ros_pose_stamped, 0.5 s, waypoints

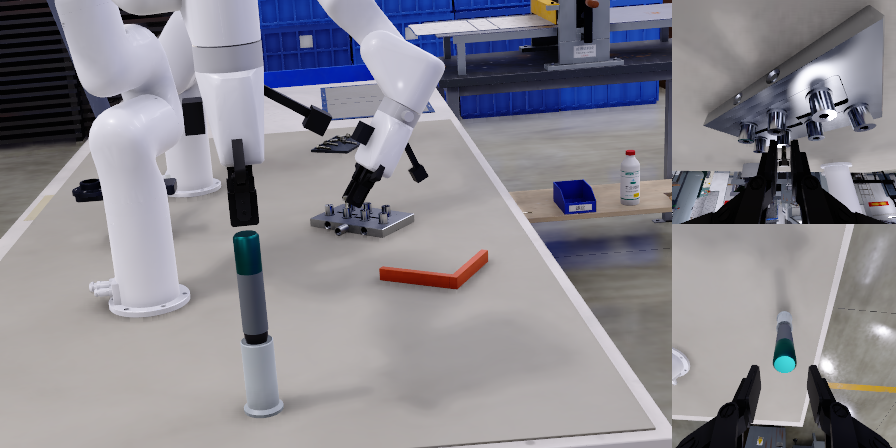R 252 -718 265, 0 0 -100, 9 -100 0, 50. L 405 -7 62, -54 -16 -83, 26 -97 2, 14. Camera 347 -1870 588, 1 95 -30, 100 -3 -7
right_pose: {position: {x: 0.2521, y: -0.7180, z: 0.2654}, orientation: {x: -0.999, y: -0.045, z: 0.002, w: 0.001}}
right_gripper: {position: 0.0497}
left_pose: {position: {x: 0.4048, y: -0.0074, z: 0.0622}, orientation: {x: 0.949, y: 0.123, z: -0.288, w: 0.046}}
left_gripper: {position: 0.0135}

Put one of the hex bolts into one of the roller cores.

left_pose: {position: {x: 0.4048, y: -0.0074, z: 0.0572}, orientation: {x: 0.949, y: 0.123, z: -0.288, w: 0.046}}
left_gripper: {position: 0.0003}
